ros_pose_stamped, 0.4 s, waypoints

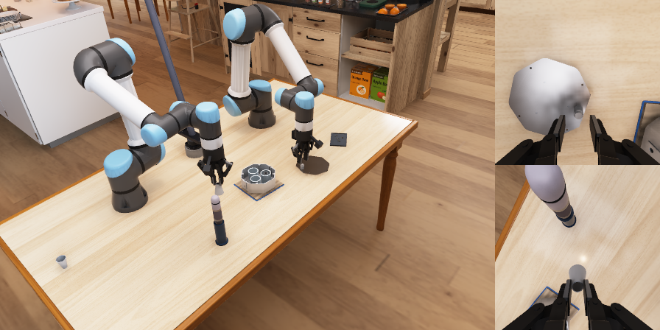R 448 -243 195, 0 -1 -100, -85 -52 0, 17. L 498 205 67, -1 -4 -100, -4 -100 4, 36. Camera 1403 -985 1093, -59 56 -58, 72 69 -8
right_pose: {position: {x: 0.4477, y: -0.2425, z: 0.1950}, orientation: {x: 0.873, y: -0.488, z: 0.004, w: 0.004}}
right_gripper: {position: 0.0169}
left_pose: {position: {x: 0.4983, y: 0.2049, z: 0.0675}, orientation: {x: 1.000, y: -0.021, z: -0.002, w: 0.018}}
left_gripper: {position: 0.0358}

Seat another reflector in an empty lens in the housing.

right_pose: {position: {x: 0.4347, y: -0.0809, z: 0.1694}, orientation: {x: 0.875, y: -0.483, z: 0.003, w: -0.001}}
right_gripper: {position: 0.0128}
left_pose: {position: {x: 0.4983, y: 0.2050, z: 0.0675}, orientation: {x: 1.000, y: -0.021, z: -0.002, w: 0.019}}
